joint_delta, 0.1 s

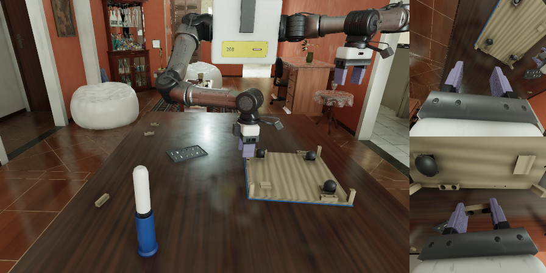R joints 53 15 -71 84 -126 93 -35, 519 -32 91, 0 0 -100, 99 11 0, 46. L joints 101 61 -102 118 94 -86 -110, 453 299 320, 0 0 -100, 26 -97 0, 55. Torso joints 384. Base. Camera 1294 -165 466, -92 -1 -39, -1 100 1

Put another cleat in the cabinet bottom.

R516453526381487478518490 L499500500500500501500500 T501 B500500500
